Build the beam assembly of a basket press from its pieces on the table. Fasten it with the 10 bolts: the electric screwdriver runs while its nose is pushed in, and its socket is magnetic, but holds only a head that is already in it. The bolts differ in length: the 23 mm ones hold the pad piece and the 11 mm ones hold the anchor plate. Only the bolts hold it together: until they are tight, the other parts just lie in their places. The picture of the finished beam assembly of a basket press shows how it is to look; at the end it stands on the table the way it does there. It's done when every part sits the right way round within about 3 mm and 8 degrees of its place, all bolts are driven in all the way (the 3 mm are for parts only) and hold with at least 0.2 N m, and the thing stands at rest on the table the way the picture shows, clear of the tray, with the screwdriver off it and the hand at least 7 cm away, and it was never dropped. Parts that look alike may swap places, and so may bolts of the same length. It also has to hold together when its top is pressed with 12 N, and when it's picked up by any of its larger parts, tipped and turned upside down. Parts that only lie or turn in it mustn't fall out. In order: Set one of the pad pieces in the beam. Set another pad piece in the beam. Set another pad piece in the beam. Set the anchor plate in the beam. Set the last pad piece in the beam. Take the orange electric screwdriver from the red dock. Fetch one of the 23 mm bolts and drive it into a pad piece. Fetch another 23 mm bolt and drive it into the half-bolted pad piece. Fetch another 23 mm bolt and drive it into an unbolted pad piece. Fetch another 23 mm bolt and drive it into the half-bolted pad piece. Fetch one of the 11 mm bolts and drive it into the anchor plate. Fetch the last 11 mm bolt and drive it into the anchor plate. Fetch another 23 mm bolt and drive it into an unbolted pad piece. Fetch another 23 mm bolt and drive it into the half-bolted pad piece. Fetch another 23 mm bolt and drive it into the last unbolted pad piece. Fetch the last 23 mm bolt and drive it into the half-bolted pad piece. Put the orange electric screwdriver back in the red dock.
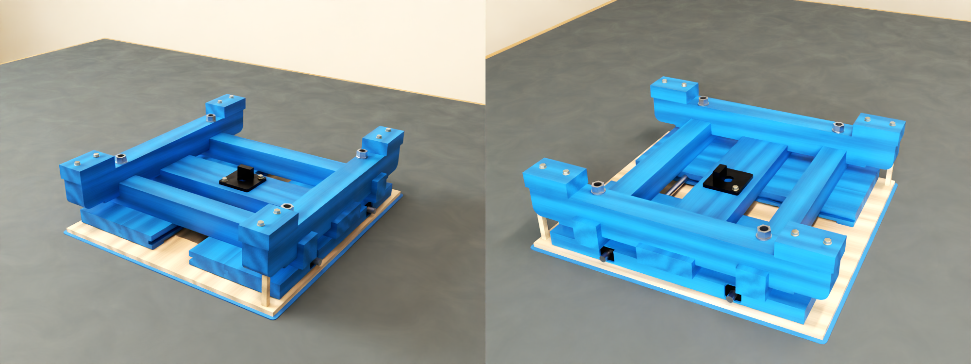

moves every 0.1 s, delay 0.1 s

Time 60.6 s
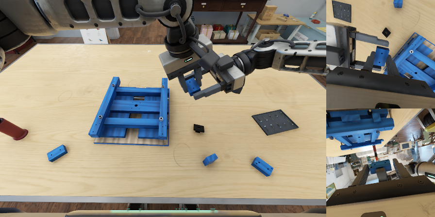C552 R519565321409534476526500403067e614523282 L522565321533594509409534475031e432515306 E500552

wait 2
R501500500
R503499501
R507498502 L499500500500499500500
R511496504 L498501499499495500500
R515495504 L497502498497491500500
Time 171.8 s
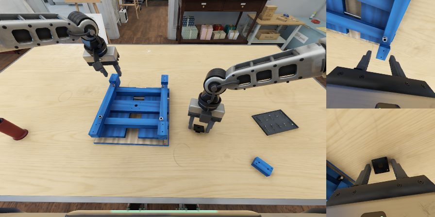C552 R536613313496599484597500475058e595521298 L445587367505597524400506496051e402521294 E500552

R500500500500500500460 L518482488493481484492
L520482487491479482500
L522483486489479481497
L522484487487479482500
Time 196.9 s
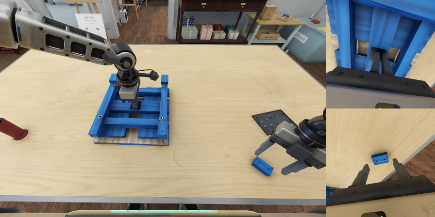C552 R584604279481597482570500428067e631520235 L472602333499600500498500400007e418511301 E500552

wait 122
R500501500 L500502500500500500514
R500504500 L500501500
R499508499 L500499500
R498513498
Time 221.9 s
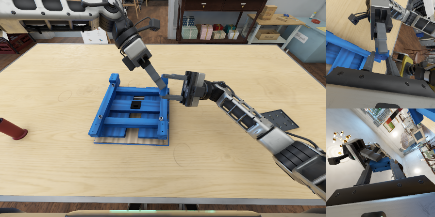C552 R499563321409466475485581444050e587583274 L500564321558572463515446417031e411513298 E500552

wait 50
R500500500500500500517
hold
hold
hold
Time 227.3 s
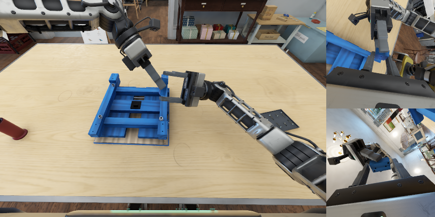C552 R499563321409466475485582444067e587583274 L500564322559572463515446417031e411513298 E500552

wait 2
R501500500
R504501500
R509503502 L498500499498500501500
R513505504 L493501498496498503500
R517506504 L487503496493496507500
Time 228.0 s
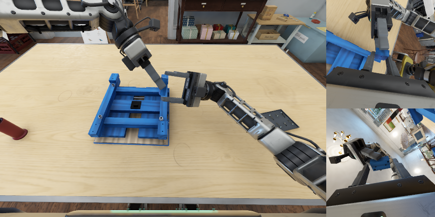C552 R501564322409466475484581444067e588583273 L499564321558572462515445418031e411513298 E500552

R522507504501500498500 L480504494490494511500
R526508503503500495503 L473507492487492515500
R529509503504501493500 L467510489485489519500
R532509501506501489489 L462512488483488523500
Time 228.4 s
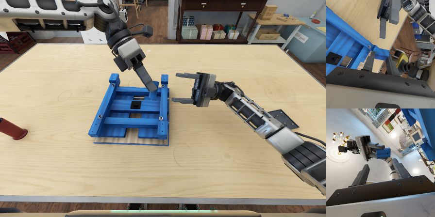C552 R511567324408470475487583446070e592581272 L491566319550574456532437429031e409511297 E500552

R534510498508500485500 L459513488483487525500e497490496
R536510496510500482489 L458514488484486526500
R539512494512500480500 L457515487485487527500
R540513494512499479494 L457516487486487528500e495503498
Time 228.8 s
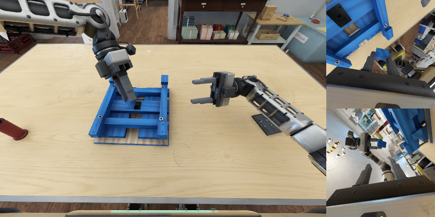C552 R526572323404493474506590456054e604573270 L473573313533577445567440456031e407508294 E500552

R540514495512499478500 L458517488488487528500e492508497
R540515495512499478495 L459519488490487528500e491514498
R542515494512498478500 L463520489492488527500e493514499
R542515495511497478494 L468520491494490524500
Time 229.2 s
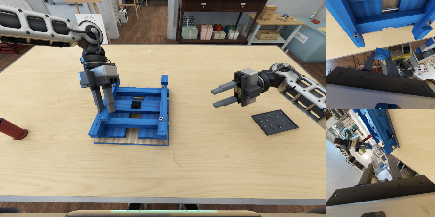C552 R544578321408530475536590474043e615562265 L454580307513575435593469483031e403511293 E500552

R543515495511497478500 L474519492495493519500
R543515495511496478495 L481517494497495513500e499509501
R544515495511496478500 L488514496499497508500
R544516495510496478495 L494510498499498505500
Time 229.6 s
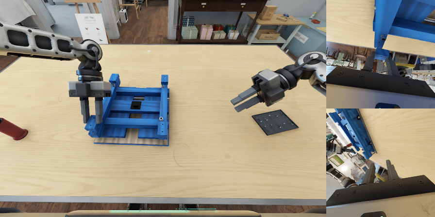C552 R563585319425563479565575492032e622552260 L442589303499571430600497496031e403515293 E500552

R545517495509495478500 L498507499e499507501
R545518496509494478494 L500504500
R545518495509494477500
R545518495508495477495
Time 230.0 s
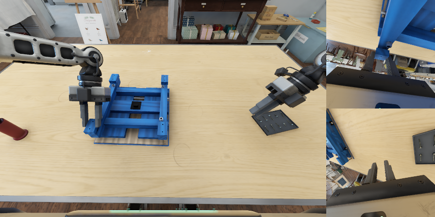C552 R583593317452587487587549507021e626544254 L440592303497570429600501498031e402518294 E500552

R544518497508495478500
R540519497507495480495
R534519497505495483500
R526518497504496487500
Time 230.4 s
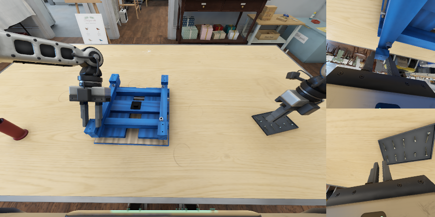C552 R603601315484599496597517519011e629539248 L441592303498570429600501498031e402518294 E500552

R518517498503498491500
R511514499502499494500
R505510499
R501506499
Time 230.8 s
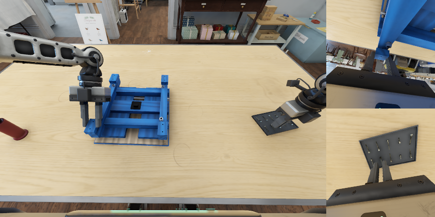C552 R612608315499600500597501523011e629538246 L441592303498570429600501498031e402518294 E500552

R500503500
hold
hold
hold
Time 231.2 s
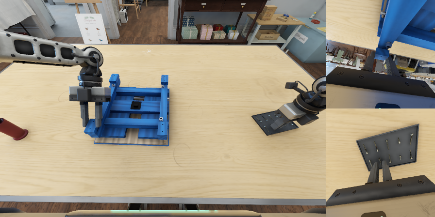C552 R612610314499600500597501523011e629538246 L441592303498570429600501498031e402518294 E500552

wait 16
L500501500
L500502501
L501503501
L501504500501500499500
L500504500
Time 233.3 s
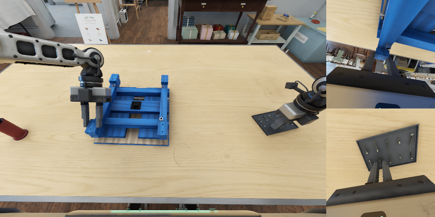C552 R612610314499600500597501523011e629538246 L441593303498570429600501498031e403518294 E500552

L500504500500500500500
hold
hold
L500503500
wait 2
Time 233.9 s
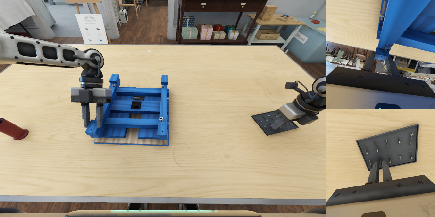C552 R612610314499600500597501523011e629538246 L441594303498571429600501497031e403519294 E500552

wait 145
L500503500500500500517
R500501500500501500500 L500502500
R499504500500503500500 L500501500
R499506500500504500500
R500507500500503500500
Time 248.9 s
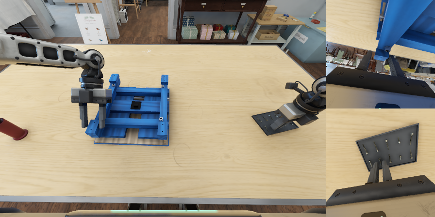C552 R612611314499600500598501521011e629539246 L441594303498570429600501497048e403519294 E500552

R500506500 L500498501
R500505499 L500495503
L499491503501500499500
L497489502503500498500
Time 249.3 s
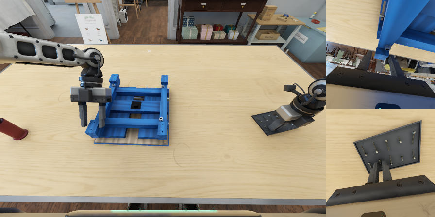C552 R612613314499600500598501519011e629540247 L441593304498571429600501497048e403518294 E500552

L492488499506500496500
L486487497509500494505
L480488495512501492500e465496466
L475490492516502490503
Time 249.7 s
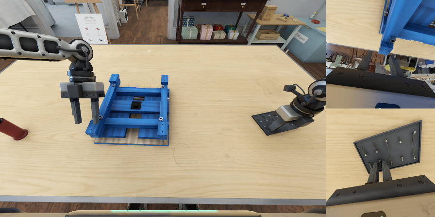C552 R612613314499600500598501519011e629540246 L437588303502577436600495497048e396515288 E500552

R500501500 L469492490519502489500
L467493489521502488500
L465495489522503488500
L463496489523503489503
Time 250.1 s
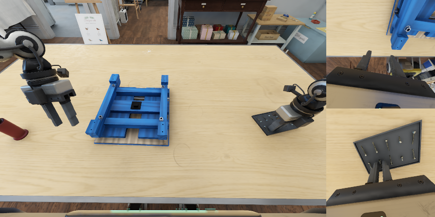C552 R612613314499600500598501519011e629540247 L424584299515591460598480491051e378517263 E500552

L462496489523503490500
L461495491523503491505
L461496493523503492500
L460497494524503493500
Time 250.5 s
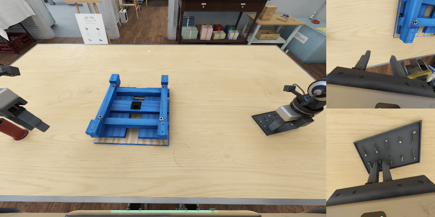C552 R612613314499600500598501519011e629540247 L407582295528596494593471477056e371533229 E500552

L459497496525503494500e518536452
L457497497525502495500
L456497497524502495500e519529472
L455497497525502496504
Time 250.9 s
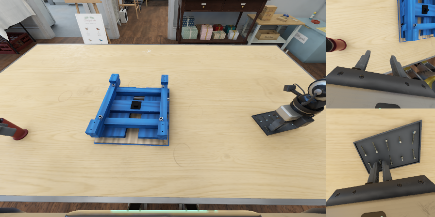C552 R612613314500600500598500519011e629540247 L389580292538588529589474462056e379548207 E500552

L454498500525502498500e514523491
L453498503525501499504
L458500505523501499500e506517507
L464501505520500499500
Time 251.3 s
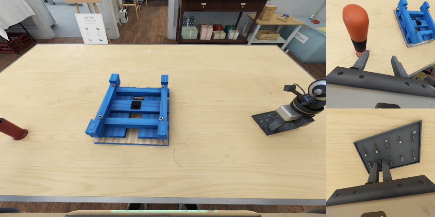C552 R612613314499600500598500519011e629540247 L368579292542569559587487452062e385558203 E500552

L473502507515500500500
L481502507511500500500
L490501507507500500500
L498502506503499500500
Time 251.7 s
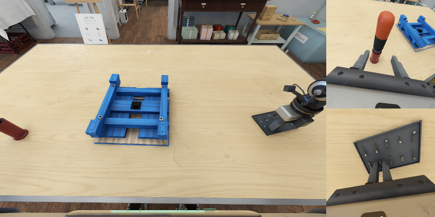C552 R612613314500600500598500519011e629540247 L355580294543552574587498450062e385563207 E500552

L501501504
hold
hold
hold
hold
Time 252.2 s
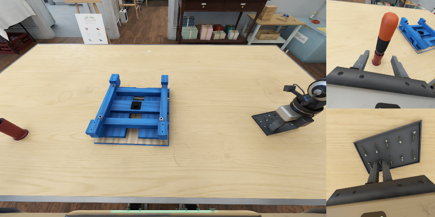C552 R612613314500600500598500519011e629540247 L354580296543550575587500451062e385564208 E500552

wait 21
R500501500500500500496
L502501503
L505503508e501505504
L509506515
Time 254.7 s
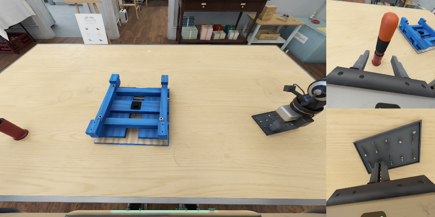C552 R612613314500600500598500519004e629540247 L355580297543550575587500451062e385564208 E500552

L513509521
R500501501 L513509522
R500500502 L510509519
R499500503 L507507513
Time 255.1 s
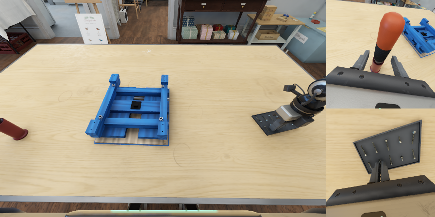C552 R612613314500600500598500519004e629540247 L360584306543550575587500451062e385565211 E500552

R499499504 L504503508
hold
L500500501
R500500500500500500495 L500500500500500500460
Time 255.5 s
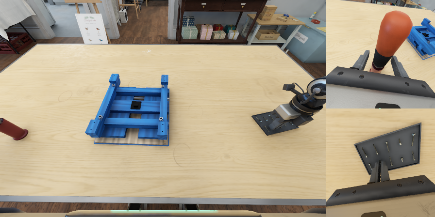C552 R612613315500600500598500519004e629540247 L361585309543550575587499451062e385565213 E500552

L500500500500500500460
L500500500500500500460
L500500500500500500490
L500500500500500500490
L500500500500500500490
hold
R500497500
R500494500
